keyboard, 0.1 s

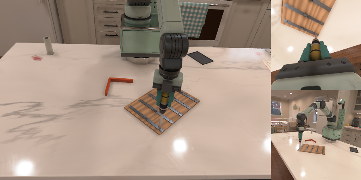R 126 492 549, 0 100 -2, 98 -1 -19, 31. Camera 649, 3 62 78, 100 -4 0

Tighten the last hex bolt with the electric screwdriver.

> x31
